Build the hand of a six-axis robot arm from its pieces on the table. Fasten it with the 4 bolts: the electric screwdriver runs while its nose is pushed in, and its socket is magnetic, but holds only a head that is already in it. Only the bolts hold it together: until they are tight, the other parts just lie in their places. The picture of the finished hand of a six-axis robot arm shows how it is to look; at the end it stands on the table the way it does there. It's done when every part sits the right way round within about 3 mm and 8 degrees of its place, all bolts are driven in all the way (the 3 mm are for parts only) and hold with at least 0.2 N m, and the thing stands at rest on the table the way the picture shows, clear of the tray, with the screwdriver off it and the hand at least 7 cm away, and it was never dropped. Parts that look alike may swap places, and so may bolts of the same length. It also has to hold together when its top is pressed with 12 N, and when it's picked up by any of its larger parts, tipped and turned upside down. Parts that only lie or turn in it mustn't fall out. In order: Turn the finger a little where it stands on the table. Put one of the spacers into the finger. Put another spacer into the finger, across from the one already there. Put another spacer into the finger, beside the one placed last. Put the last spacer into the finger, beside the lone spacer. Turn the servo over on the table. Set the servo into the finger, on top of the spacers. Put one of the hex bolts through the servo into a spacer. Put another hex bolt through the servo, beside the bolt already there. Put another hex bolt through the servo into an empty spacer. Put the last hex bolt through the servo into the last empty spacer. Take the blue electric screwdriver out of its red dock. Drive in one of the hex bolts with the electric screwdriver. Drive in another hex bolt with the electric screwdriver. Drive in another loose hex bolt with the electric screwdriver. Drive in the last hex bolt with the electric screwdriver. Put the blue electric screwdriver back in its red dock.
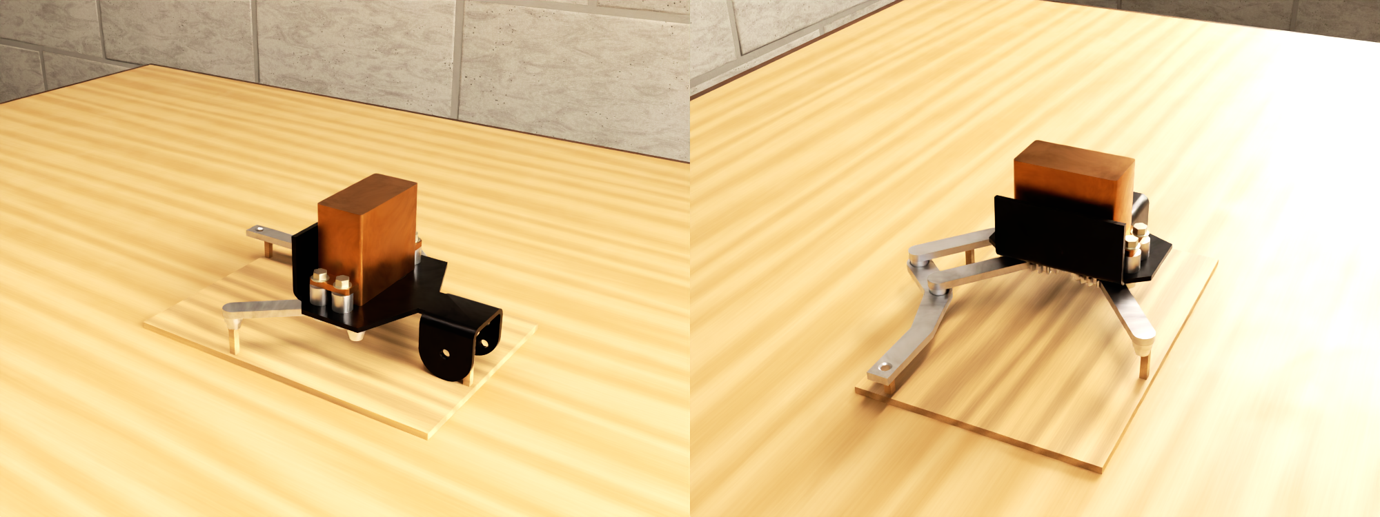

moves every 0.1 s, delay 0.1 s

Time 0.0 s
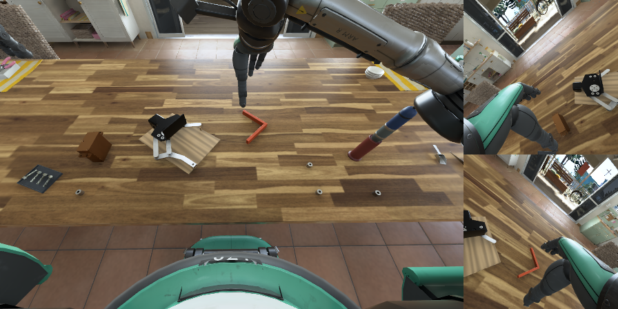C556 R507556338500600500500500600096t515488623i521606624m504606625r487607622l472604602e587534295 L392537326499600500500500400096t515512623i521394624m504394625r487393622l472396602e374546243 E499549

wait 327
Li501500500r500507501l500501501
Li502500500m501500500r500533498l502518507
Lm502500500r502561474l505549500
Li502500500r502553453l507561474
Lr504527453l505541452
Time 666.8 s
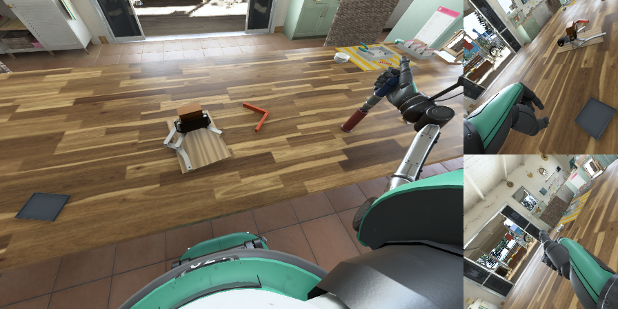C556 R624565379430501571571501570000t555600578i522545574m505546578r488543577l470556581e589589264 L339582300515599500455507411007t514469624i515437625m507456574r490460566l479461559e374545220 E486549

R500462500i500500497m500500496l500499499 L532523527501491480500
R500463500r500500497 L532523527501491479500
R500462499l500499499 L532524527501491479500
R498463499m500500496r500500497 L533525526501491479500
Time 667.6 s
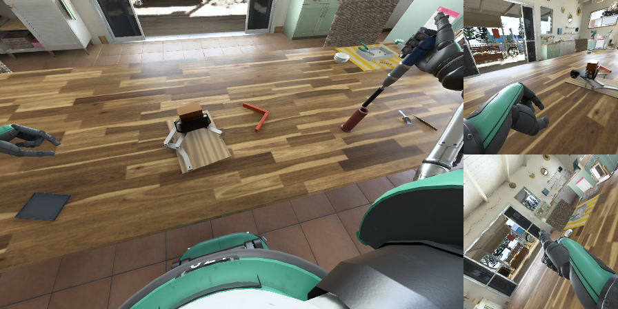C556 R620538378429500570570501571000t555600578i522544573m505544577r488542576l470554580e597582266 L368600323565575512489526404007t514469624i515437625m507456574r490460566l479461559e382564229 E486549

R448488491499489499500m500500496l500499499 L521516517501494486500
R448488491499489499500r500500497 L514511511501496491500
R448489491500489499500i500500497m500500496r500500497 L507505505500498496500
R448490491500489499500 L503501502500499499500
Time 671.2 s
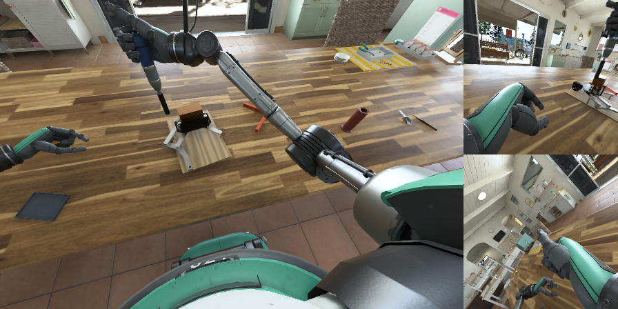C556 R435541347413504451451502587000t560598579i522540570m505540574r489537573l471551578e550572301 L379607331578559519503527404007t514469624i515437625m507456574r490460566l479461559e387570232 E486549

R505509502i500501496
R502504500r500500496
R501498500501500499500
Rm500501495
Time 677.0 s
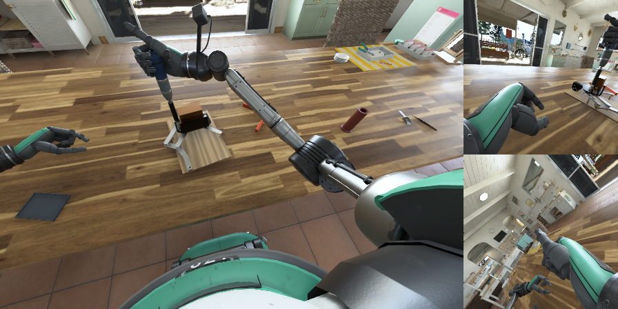C556 R439549349413504451451500587000t565596580i522539568m505539573r489535571l471549577e553576298 L379607331578559519503527404007t514469624i515437625m507456574r490460566l479461559e387570233 E486549

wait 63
R501499500
R502500501
R502501501
R501503501
R500504500
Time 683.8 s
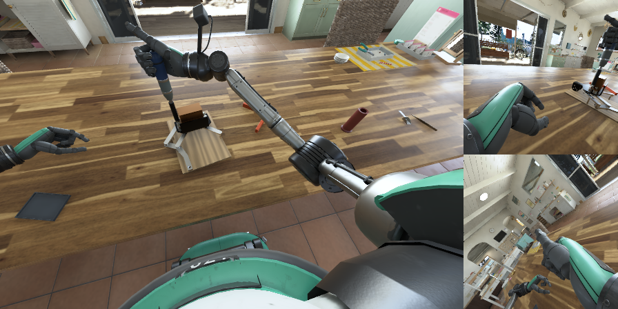C556 R440549349413504451451500587000t565596580i522539568m505539573r489535571l471548577e553577298 L379607331578559519503528404007t514469624i515437625m507456574r490460566l479461559e387570233 E486549

R500504500
R501503499
R501503499
R500503499
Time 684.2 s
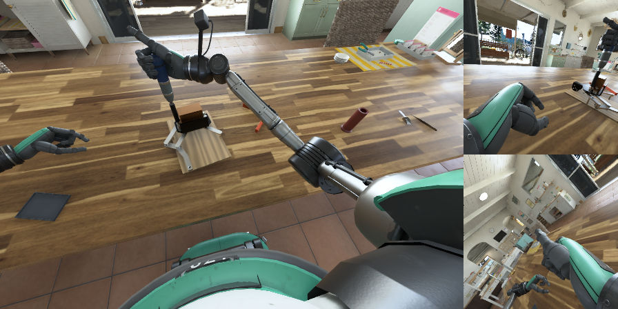C556 R440551349413504451451500587000t565596580i522539568m505539573r489535571l471548577e553577297 L379607331578559519503527404007t514469624i515437625m507456574r490460566l479461559e387570233 E486549

R500504500
R500505500
R500505501
R500505500
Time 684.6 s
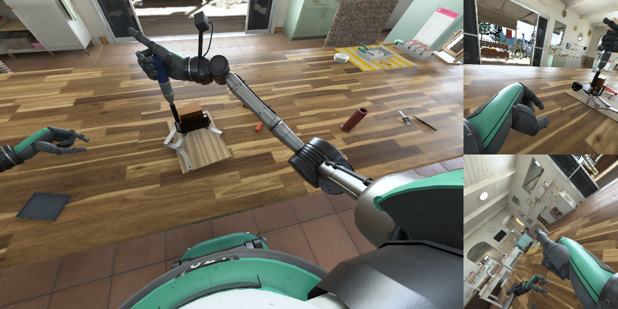C556 R440551349413505451451499587000t565596580i522539568m505539573r489535571l471548577e553577297 L379607331578559519503528404007t514469624i515437625m507456574r490460566l479461559e387570233 E486549

R500505500
hold
R500505501
hold
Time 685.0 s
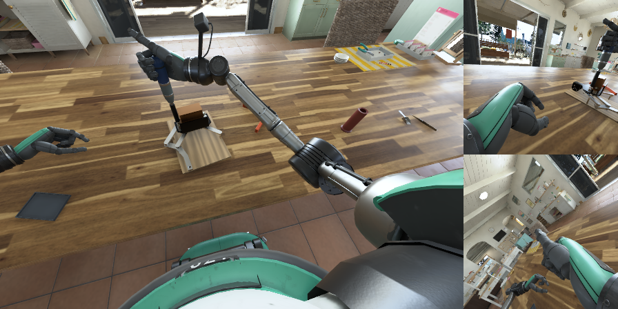C556 R440552349413505451451499587000t565596580i522539568m505539573r489535571l471549577e553578297 L379607331578559519503528404007t514469624i515437625m507456574r490460566l479461559e387570233 E486549

hold
hold
hold
hold
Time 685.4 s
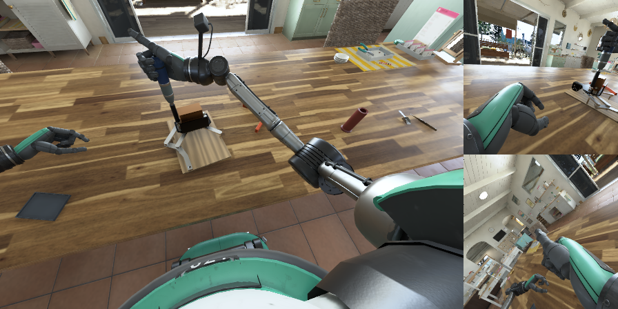C556 R440552349413505451451499587000t565596580i522539568m505539573r489535571l471548577e553578297 L379607331578559519503528404007t514469624i515437625m507456574r490460566l479461559e387570233 E486549

hold
hold
hold
hold
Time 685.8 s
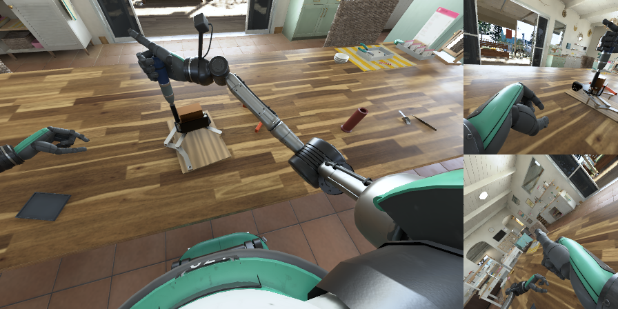C556 R440552349413505451451499587000t565596580i522539568m505539573r489535571l471548577e553578297 L379607331578559519503528404007t514469624i515437625m507456574r490460566l479461559e387570233 E486549

hold
hold
hold
R500502500
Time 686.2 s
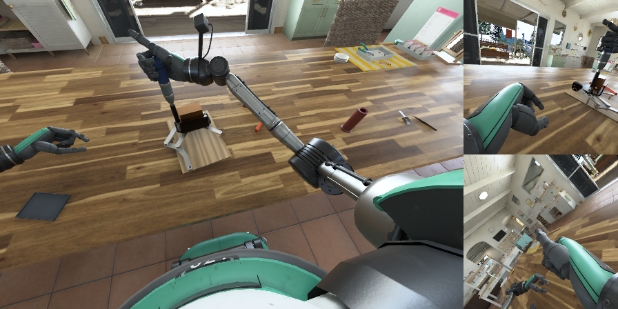C556 R440552349413505451451499587000t565596580i522539568m505539573r489535571l471549577e553578297 L379607331578559519503528404007t514469624i515437625m507456574r490460566l479461559e387570233 E486549

hold
hold
hold
hold
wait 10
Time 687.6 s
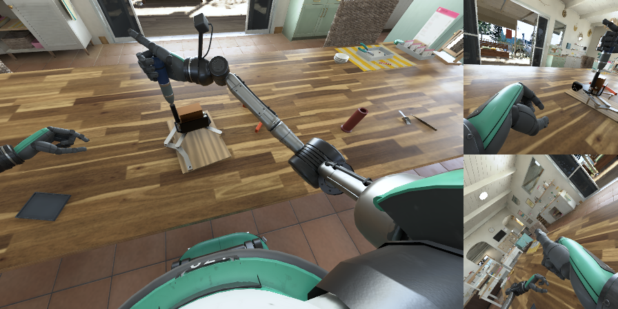C556 R440552349413505451451499587000t565596580i522539568m505539573r489535571l471548577e553578297 L379607331578559519503528404007t514469624i515437625m507456574r490460566l479461559e387570233 E486549

R501503500
R501504500
R500506500
hold
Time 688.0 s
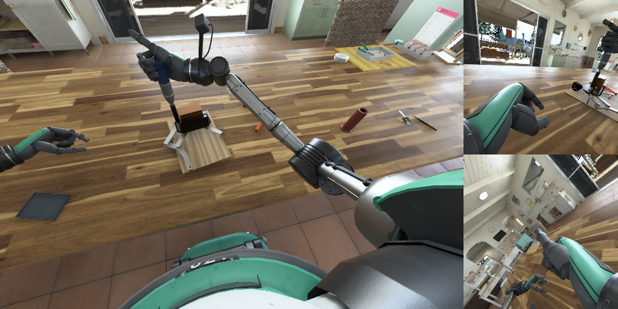C556 R440552349413505451451499587000t565596580i522539568m505539573r489535571l471549577e553578297 L379607331578559519503528404007t514469624i515437625m507456574r490460566l479461559e387570233 E486549

R500505501
hold
hold
R500504500
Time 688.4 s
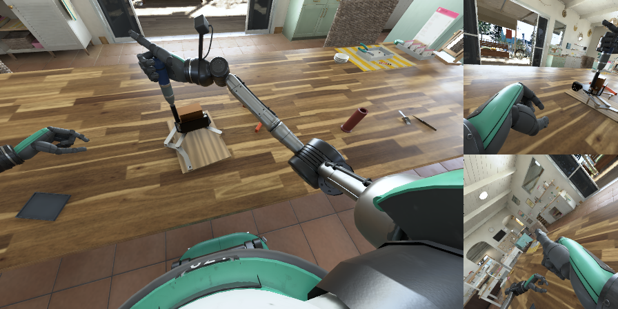C556 R440553349413505451451499587000t565596580i522539568m505539573r489535571l471548577e553578297 L379607331578559519503528404007t514469624i515437625m507456574r490460566l479461559e387570233 E486549

hold
R500503500
R500501500
hold
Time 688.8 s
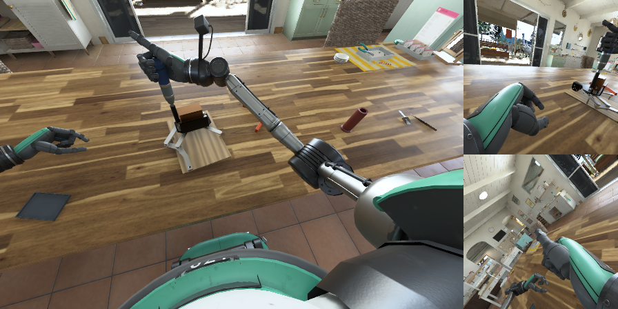C556 R440553349413505451451499587000t565596580i522539568m505539573r489535571l471548577e553578297 L379607331578559519503528404007t514469624i515437625m507456574r490460566l479461559e387570233 E486549

hold
hold
hold
hold
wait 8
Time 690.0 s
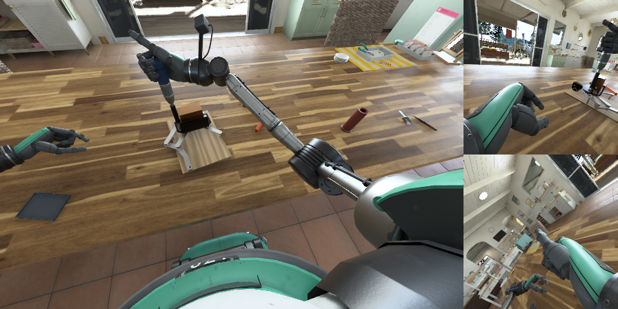C556 R440553349413505451451499587000t565596580i522539568m505539573r489535571l471548577e553578297 L379607331578559519503528404007t514469624i515437625m507456574r490460566l479461559e387570233 E486549

hold
hold
hold
hold
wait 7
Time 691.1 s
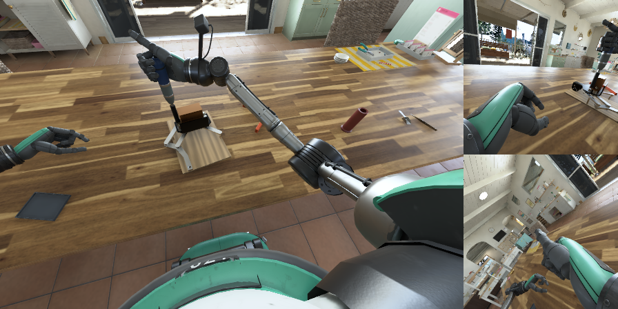C556 R440553349413505451451499587000t565596580i522539568m505539573r489535571l471548577e553578297 L379607331578559519503528404007t514469624i515437625m507456574r490460566l479461559e387570233 E486549

hold
hold
hold
hold
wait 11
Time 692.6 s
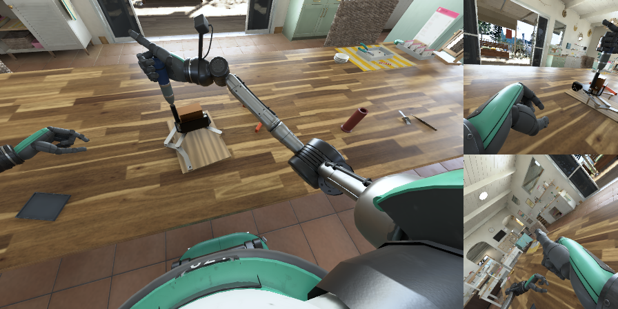C556 R440553349413505451451499587000t565596580i522539568m505539573r489535571l471548577e553578297 L379607331578559519503528404007t514469624i515437625m507456574r490460566l479461559e387570233 E486549

hold
hold
hold
hold
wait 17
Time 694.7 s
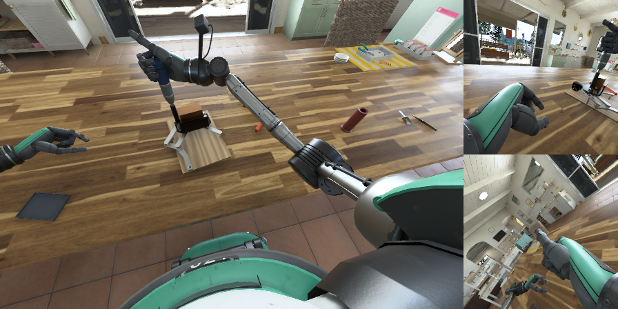C556 R440553349413505451451499587000t565596580i522539568m505539573r489535571l471548577e553578297 L379607331578559519503528404007t514469624i515437625m507456574r490460566l479461559e387570233 E486549

hold
hold
hold
hold
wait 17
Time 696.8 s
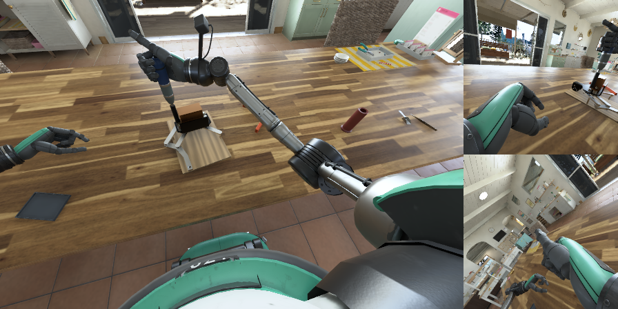C556 R440553349413505451451499587000t565596580i522539568m505539573r489535571l471548577e553578297 L379607331578559519503528404007t514469624i515437625m507456574r490460566l479461559e387570233 E486549

hold
hold
hold
hold
hold
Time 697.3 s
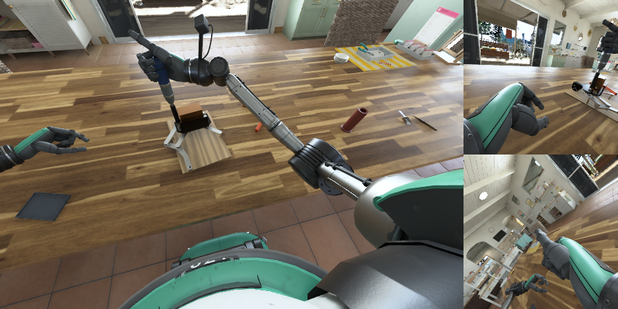C556 R440553349413505451451499587000t565596580i522539568m505539573r489535571l471548577e553578297 L379607331578559519503528404007t514469624i515437625m507456574r490460566l479461559e387570233 E486549

R500498500
R500491500
R499479499
R498464498e501485513
R501459498 L500499499
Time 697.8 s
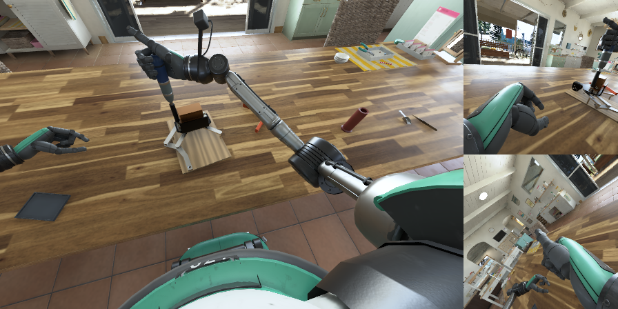C556 R440549349413504451451500587000t565596580i522539568m505539573r489535571l471548577e553577297 L379607331578559519503527404007t514469624i515437625m507456574r490460566l479461559e387570232 E486549

R507459501
R520469505
R535482508
R547494510
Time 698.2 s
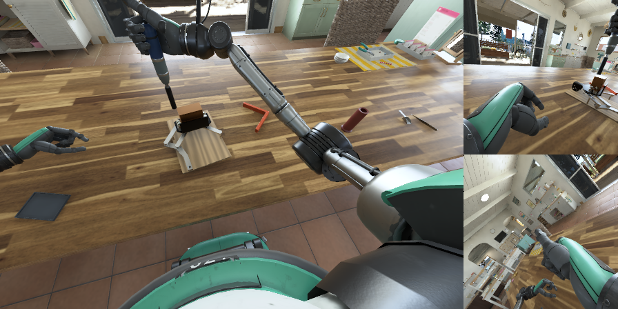C556 R442534350413504451451500587000t565596580i522539568m505539573r489535571l471548577e555570302 L379607331578559519503528404007t514469624i515437625m507456574r490460566l479461559e387570233 E486549

R551498511
R546505510e528504492
R536515508
R521526504
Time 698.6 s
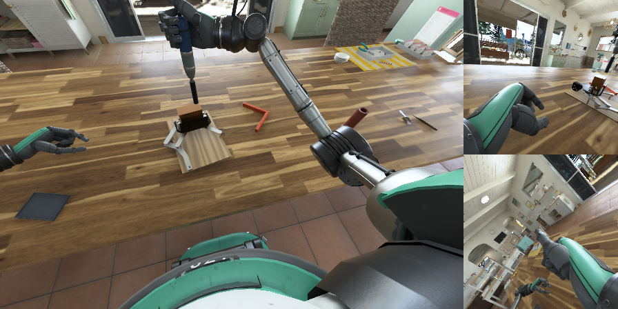C556 R461533354412504452452500588000t565596580i522539568m505539573r489535571l471548577e566572300 L378607331578559519503528404007t514469624i515437625m507456574r490460566l479461559e387570233 E486549

R507533500
R499531498
R497523498
R499512499
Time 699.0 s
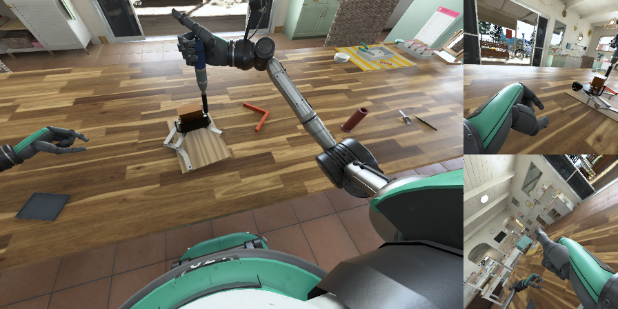C556 R466545354413504451451500587000t565596580i522539568m505539573r489535571l471548577e569577295 L378607331578559519503527404007t514469624i515437625m507456574r490460566l479461559e387570233 E486549

R500505499
R500500499501500499500
hold
hold
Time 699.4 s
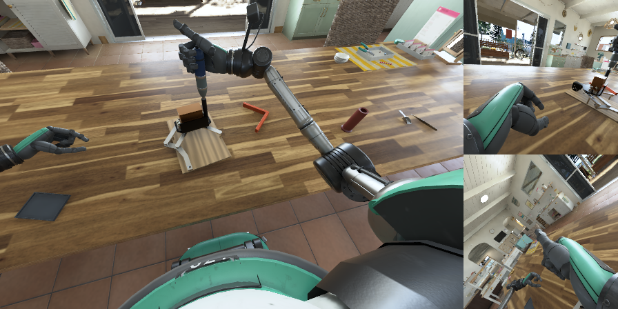C556 R466549354413504451451500587000t565596580i522539568m505539573r489535571l471548577e569578294 L378607331578559519503528404007t514469624i515437625m507456574r490460566l479461559e387570233 E486549

hold
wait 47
R500500500
R498501501
R498503501
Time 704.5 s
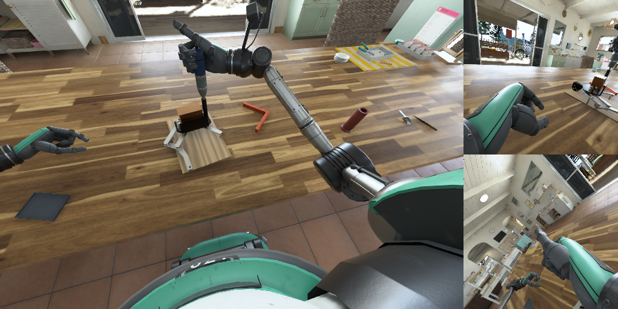C556 R466549354413504451451500587000t565596580i522539568m505539573r489535571l471548577e569578294 L378607331578559519503528404007t514469624i515437625m507456574r490460566l479461559e387570233 E486549

R499503501
R500504500
R500504500
R500504500
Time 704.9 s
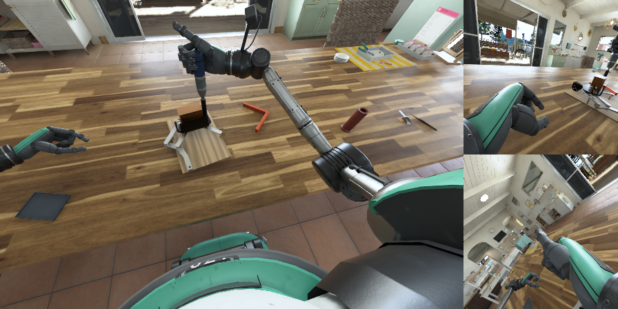C556 R465550355413505451451500587000t565596580i522539568m505539573r489535571l471548577e568578294 L378607331578559519503528404007t514469624i515437625m507456574r490460566l479461559e387570233 E486549

R500501500
R500503499
R500504499
R500504500
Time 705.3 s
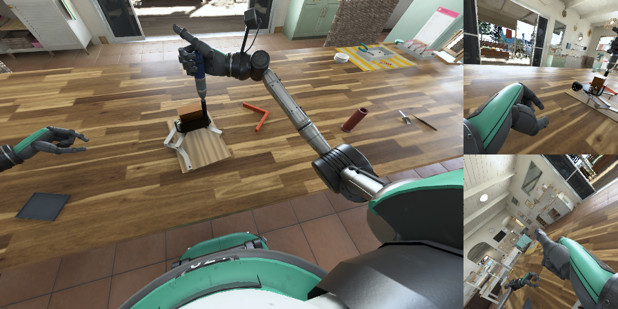C556 R465551355413505451451499587000t565596580i522539568m505539573r489535571l471548577e568579294 L378607331578559519503528404007t514469624i515437625m507456574r490460566l479461559e387570233 E486549

R500504501
R501504501
R501505500r499501496
Rl500499498
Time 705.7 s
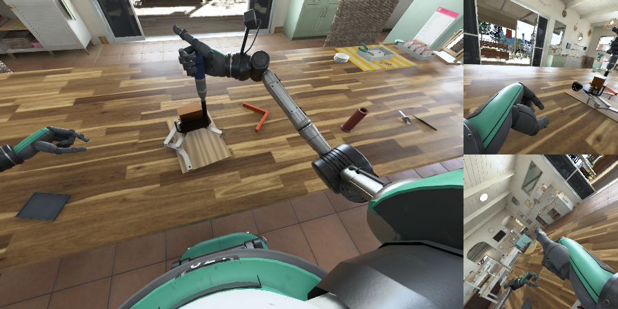C556 R465552355413505451451499587000t565596580i522539568m505539573r489535571l471548577e568579294 L378607331578559519503528404007t514469624i515437625m507456574r490460566l479461559e387570233 E486549

hold
R500504501i500501496
R500505501r500501496
Rm500502495
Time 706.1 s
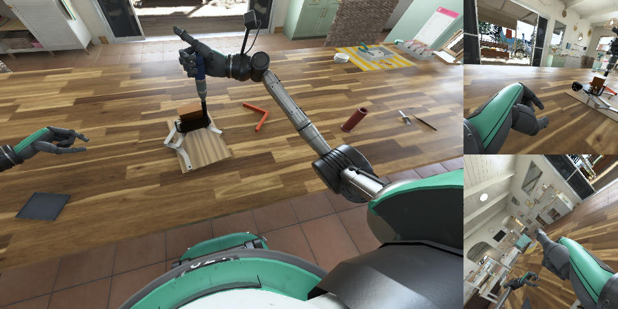C556 R465552355413505451451499587000t565596580i522538568m505539573r489535570l471548577e568579294 L378607331578559519503528404007t514469624i515437625m507456574r490460566l479461559e387570233 E486549

R500505500i500501496
Rr500501496
R500505501m500502495
hold
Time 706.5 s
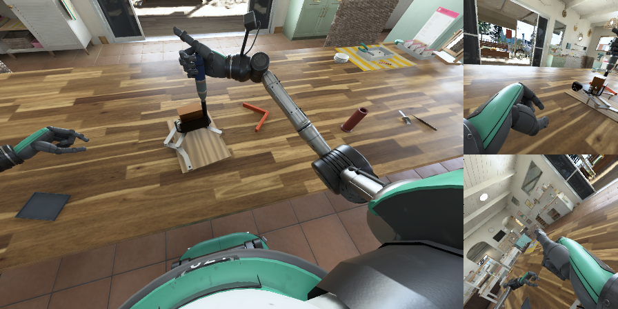C556 R465552355413505451451499587000t565596580i522538567m505539573r489534570l471548577e568579294 L378607331578559519503528404007t514469624i515437625m507456574r490460566l479461559e387570233 E486549

R500505501r500501496
hold
R501505500m500502495
R501505500r499501495
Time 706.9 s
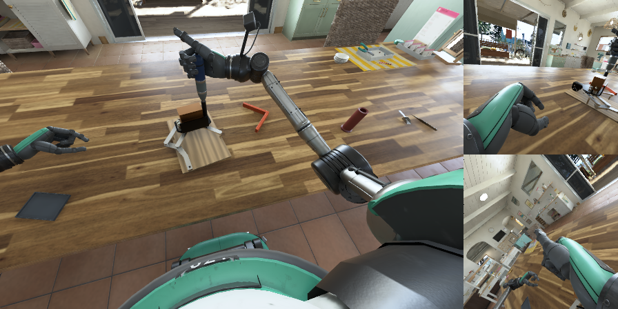C556 R465553355413505451451499587000t565596580i522538567m505538572r489534570l471548577e567579294 L378607331578559519503528404007t514469624i515437625m507456574r490460566l479461559e387570233 E486549

hold
R500505501i500501496
R500505501
Rm500502495
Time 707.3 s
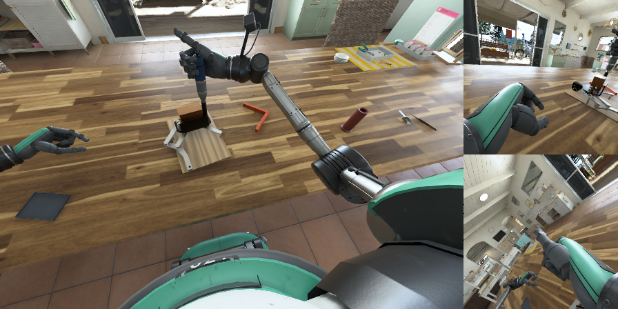C556 R465553355413505451451499587000t565595580i522537567m505538572r489534569l471548577e567580293 L378607331578559519503528404007t514469624i515437625m507456574r490460566l479461559e387570233 E486549

R500505500
hold
R501506501
R501505501
